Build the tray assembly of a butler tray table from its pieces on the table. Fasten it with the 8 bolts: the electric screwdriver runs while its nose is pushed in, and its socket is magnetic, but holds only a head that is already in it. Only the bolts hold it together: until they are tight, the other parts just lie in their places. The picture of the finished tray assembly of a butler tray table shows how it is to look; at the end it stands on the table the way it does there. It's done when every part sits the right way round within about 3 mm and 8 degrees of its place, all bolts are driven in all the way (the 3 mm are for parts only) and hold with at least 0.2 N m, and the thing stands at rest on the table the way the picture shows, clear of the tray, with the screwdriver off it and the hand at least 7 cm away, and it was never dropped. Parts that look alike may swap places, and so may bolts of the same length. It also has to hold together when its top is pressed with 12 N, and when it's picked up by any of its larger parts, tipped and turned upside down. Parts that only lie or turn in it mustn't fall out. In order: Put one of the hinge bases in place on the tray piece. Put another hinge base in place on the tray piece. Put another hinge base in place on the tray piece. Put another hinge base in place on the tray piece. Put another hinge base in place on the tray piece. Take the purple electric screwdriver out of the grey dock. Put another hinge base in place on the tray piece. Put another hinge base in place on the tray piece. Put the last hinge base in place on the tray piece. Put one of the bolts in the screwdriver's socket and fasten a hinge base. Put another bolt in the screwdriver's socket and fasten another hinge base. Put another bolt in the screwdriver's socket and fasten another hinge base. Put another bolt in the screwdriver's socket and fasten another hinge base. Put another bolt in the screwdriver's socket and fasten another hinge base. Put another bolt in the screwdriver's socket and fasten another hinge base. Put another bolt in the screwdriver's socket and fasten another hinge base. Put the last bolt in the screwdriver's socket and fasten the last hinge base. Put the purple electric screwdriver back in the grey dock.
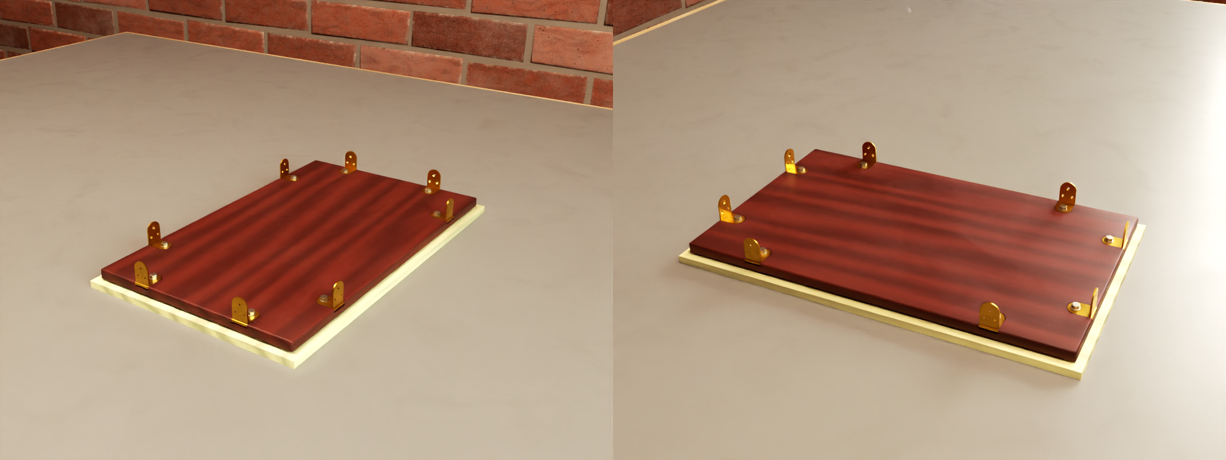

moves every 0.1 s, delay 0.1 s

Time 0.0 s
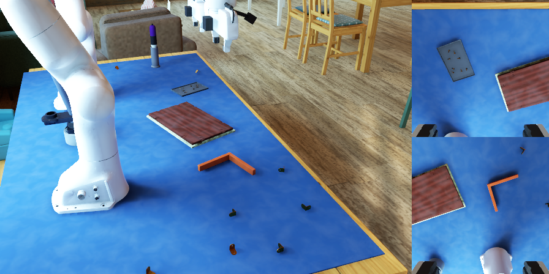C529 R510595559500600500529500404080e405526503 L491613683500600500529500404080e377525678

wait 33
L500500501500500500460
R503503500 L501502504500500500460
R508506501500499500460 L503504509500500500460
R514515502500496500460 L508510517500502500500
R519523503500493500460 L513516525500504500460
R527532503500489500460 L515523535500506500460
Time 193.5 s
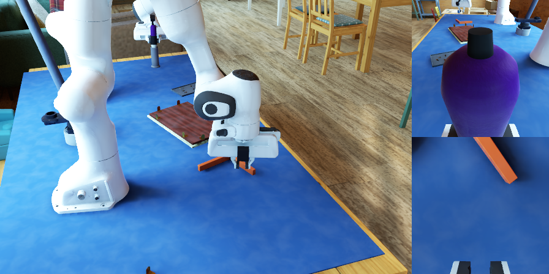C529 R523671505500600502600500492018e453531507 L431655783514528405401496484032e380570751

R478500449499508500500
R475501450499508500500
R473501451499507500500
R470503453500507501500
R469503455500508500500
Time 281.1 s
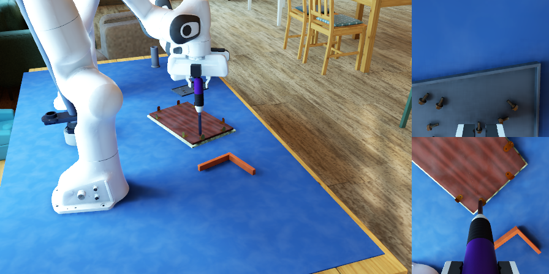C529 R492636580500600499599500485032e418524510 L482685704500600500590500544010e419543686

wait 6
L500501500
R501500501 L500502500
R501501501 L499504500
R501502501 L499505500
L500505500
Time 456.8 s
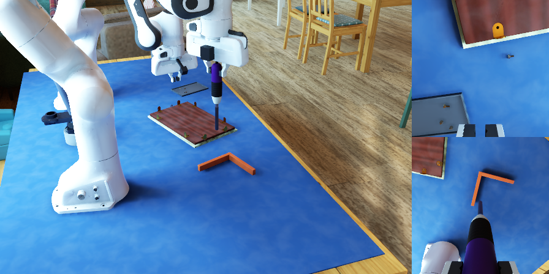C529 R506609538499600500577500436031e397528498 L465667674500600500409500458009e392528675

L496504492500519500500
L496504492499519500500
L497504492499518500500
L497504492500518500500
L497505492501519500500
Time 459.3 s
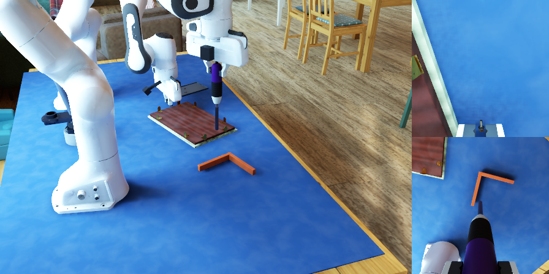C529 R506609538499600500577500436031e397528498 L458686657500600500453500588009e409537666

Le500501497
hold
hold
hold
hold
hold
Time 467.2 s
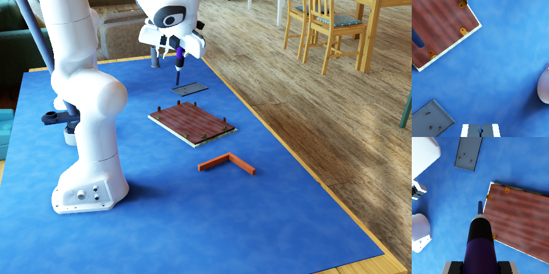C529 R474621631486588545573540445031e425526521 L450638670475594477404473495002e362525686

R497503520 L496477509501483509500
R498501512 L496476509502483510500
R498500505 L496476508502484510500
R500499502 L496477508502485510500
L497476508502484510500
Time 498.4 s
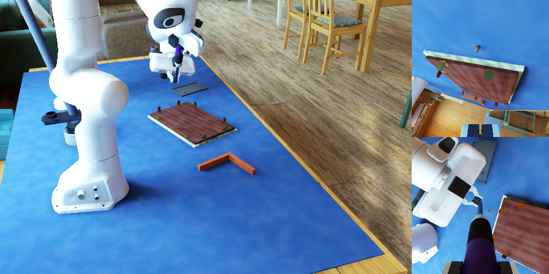C529 R473622642485586548573542447031e429527527 L464665666513569428586528542002e398530683

L502499500504507488500
L503499500505508487500
L503499500504508487500
L503498499503506490500
L502497498501503495500
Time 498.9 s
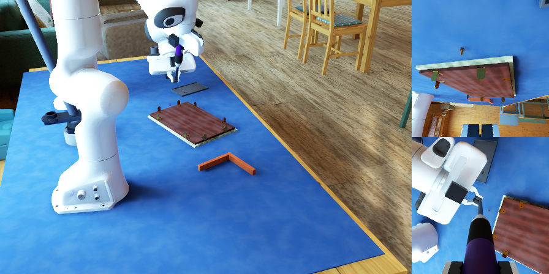C529 R473622642485586548573542447031e429527527 L465665666519570431595505531002e396530682

L501496497
L501495497
hold
hold
hold
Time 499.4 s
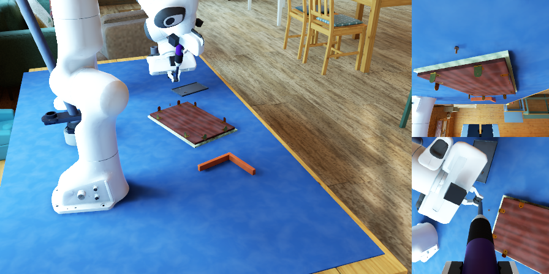C529 R473622642485586548573542447031e429527527 L466664666520570432596500529002e395529682

L500500500
L500501500
L500501501
L500500501
hold
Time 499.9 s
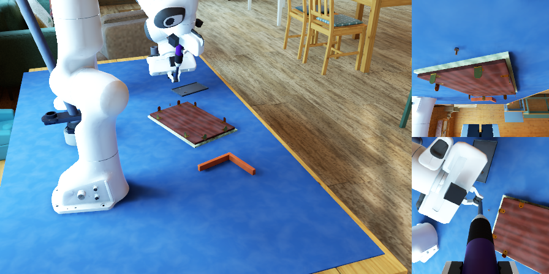C529 R473622642485586548573542447031e429527527 L466665666520570432596500528002e396529682

hold
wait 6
L500500499500500500514
L500500499500500500508
L500500500
hold
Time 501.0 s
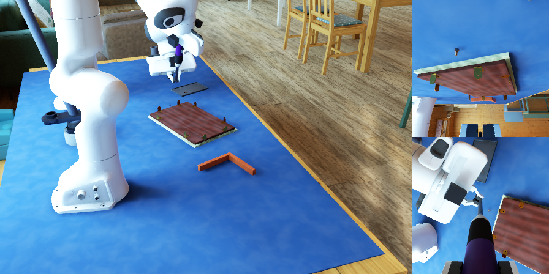C529 R473622642485586548573542447031e429527527 L466665666520570432596500529010e396530682

hold
R501496498
R501492495
R497490490498500499500
R490490486494500498500
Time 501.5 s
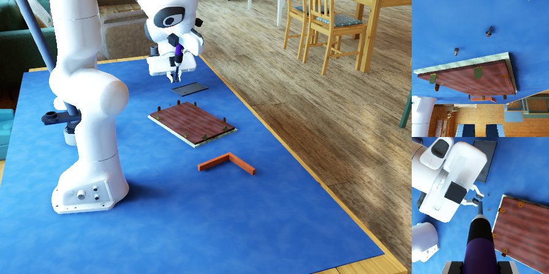C529 R473621641485586548573542447031e428527526 L466665666520570431596500529010e396530682

R482495482489500497500
R477501478486500496500
R474507478484499495500
R473511480484499495500
R475515481484500495500
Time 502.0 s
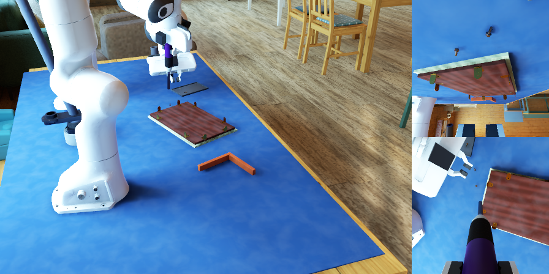C529 R462621630492596526576523439031e421525519 L466665666520570431596500529010e396530682

R478517483484500495500
R483520486486499496500
R487522490489499497500
R492520494494500499500
R495517498
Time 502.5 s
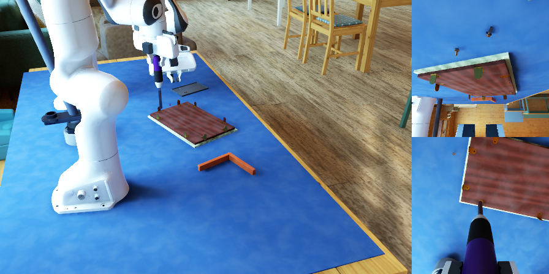C529 R452632623500600501577501436031e421525521 L466665666520570432596500529010e396530682

R499511500500500500500
R500505500
hold
hold
hold
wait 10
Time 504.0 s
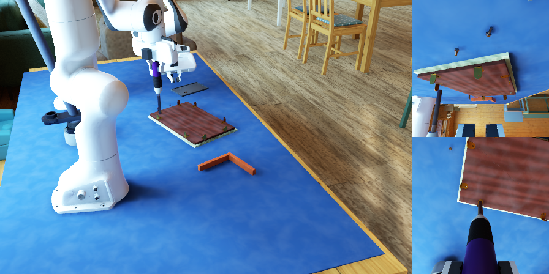C529 R452636623500600501577500436031e422526523 L466665666520570432596500529010e396530682

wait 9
R500495500 L499500501
R501490499 L499499503
R504480497 L497496507502501500500
R508473492499500500500 L496494511504502499500
R516472483 L496493510508505497500
R524477472 L497494507512508497530
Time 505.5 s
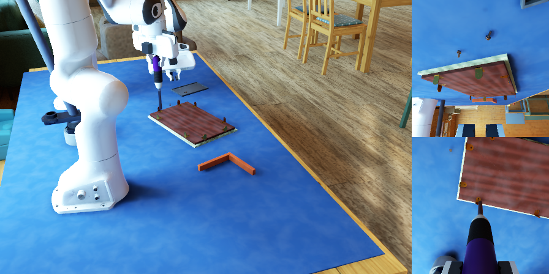C529 R453628621500600501577500436031e419525519 L465663669520572433596499527010e393529682

R530483465 L499494503515510496500
R531487462 L500493500515511496500
R531490459 L500494496515511497500
R530491458 L500495495515511498500
R527492457 L501496494515511498500
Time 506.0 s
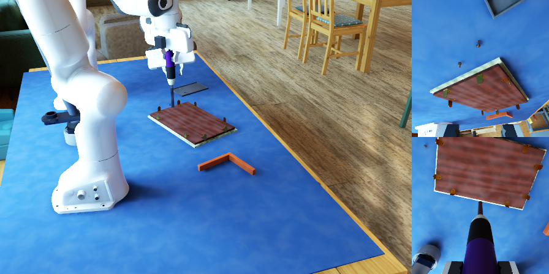C529 R468620603500600501577500436031e411525506 L464660670515585450599487508040e386526680

R523493455 L502496494515511499500
R520492454 L502496493514512499500
R518492453 L502496494514512499500
R514492451 L502496493514512500500
R510492449 L501497494513512501500
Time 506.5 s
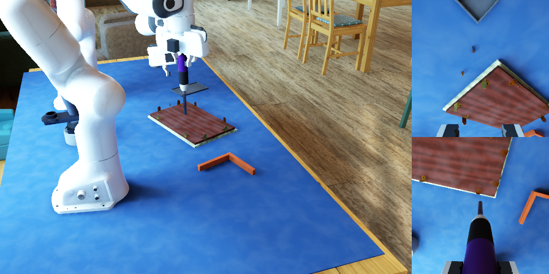C529 R480616578500600501577501436031e402527494 L465658667508596472597486482040e382526677

R508492448 L500498495512513501500
R507493447 L500498495512512501500
R504493448 L501498494511510501500
R502492450 L501499494509509502500
R502493456 L501502496506507502500
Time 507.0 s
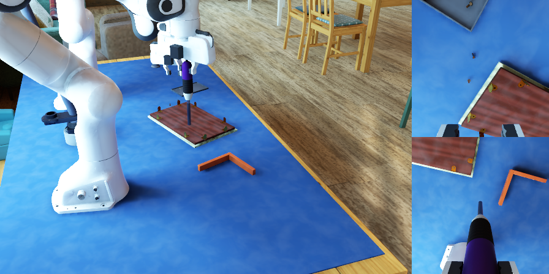C529 R484612551500600501577501436031e387535483 L465656664502600494591495460040e381526676

R502496463 L501503496503504501500
R502496473 L500503497501502501500
R501495482 L500502498501501500500
R500496490
R500498494 L500500500
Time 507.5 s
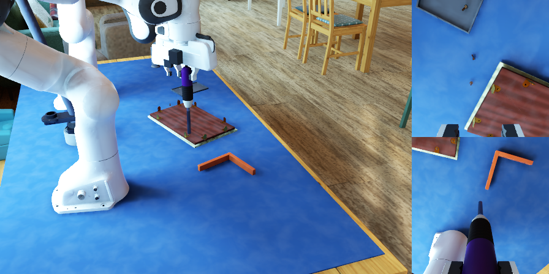C529 R484610533500600501577500436031e378542479 L465657662500600501588500453040e383526675

hold
hold
hold
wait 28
L500502501
L501506503
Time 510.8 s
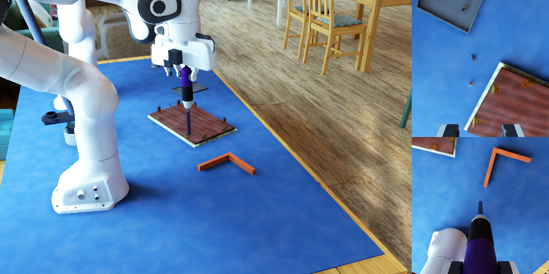C529 R484609532500600500577500436031e377543479 L465657662500600501588500453040e383526675

L501511507500499500470
L501517511500495500500
L501522515500490500500
L501527517500486500500
L501529517500484500500
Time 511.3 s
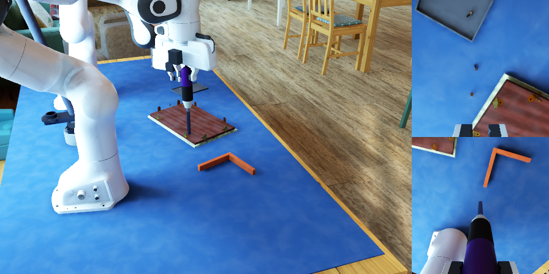C529 R484609532500600500577500436031e377543479 L466665666500600501591500459010e391528677

L500529514500483500500
L500527512500484499500
L500525508500487499500
L500523506500491500500
L501519504500495500500
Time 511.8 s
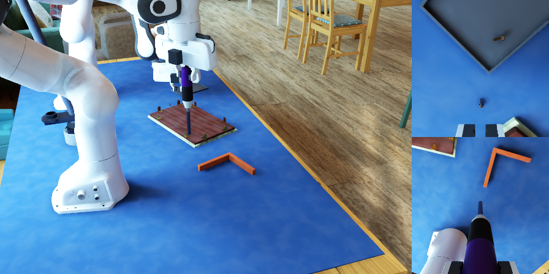C529 R484609532500600500577500436031e377543479 L466679674500600500599500488010e407534680

L501514502
L500507500
L500503501
hold
hold
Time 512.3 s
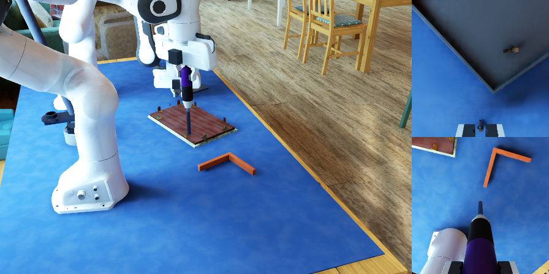C529 R484609532500600500577500436031e377543479 L467686675500600500600500492010e413538680

hold
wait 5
L500501500500499500500
L500503500500498500500
L500505500
L500506501
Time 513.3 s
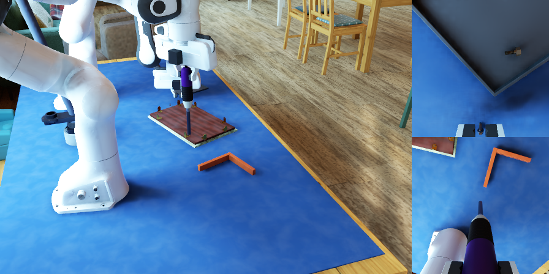C529 R484609532500600500577500436031e377543479 L467687675500600500600500493010e414539680

L500506500
L499505499
hold
L499501500
hold
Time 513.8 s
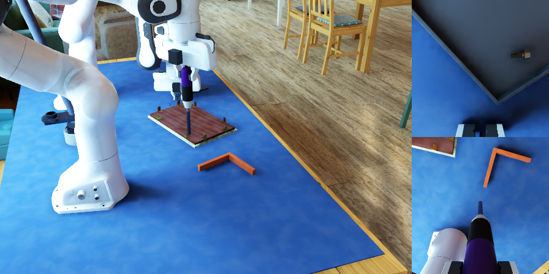C529 R484609532500600500577500436031e377543479 L466689675500600500600500494010e416540679

L500500501
L501500501500500500491
hold
hold
hold
hold
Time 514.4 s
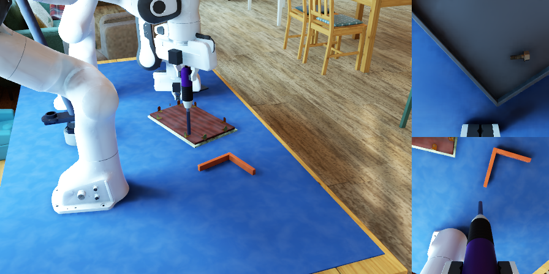C529 R484609532500600500577500436031e377543479 L467689675500600500600500494002e416540680

hold
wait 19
R500498500 L500499500
R500493500 L500495499
R499488503 L501489499
R498485513501500500500 L501478499498498500500
